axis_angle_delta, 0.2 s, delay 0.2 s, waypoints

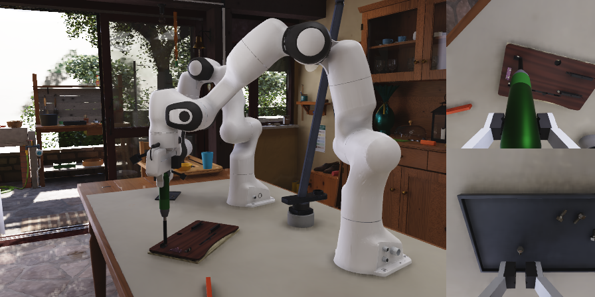R 335 -654 30, 1 0 -100, 51 86 0, 9. L 534 12 225, 3 -1 -100, -61 -80 -1, 33. Camera 863 1145 487, -42 -90 -14, -90 43 -1

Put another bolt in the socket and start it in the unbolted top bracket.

right position: 0.1 0.0 0.0; rotation: -0.70 0.71 -0.07 0.1; gripper: 1.0
left position: 0.0 0.0 -0.6; rotation: -0.84 -0.54 -0.02 0.5; gripper: 0.0
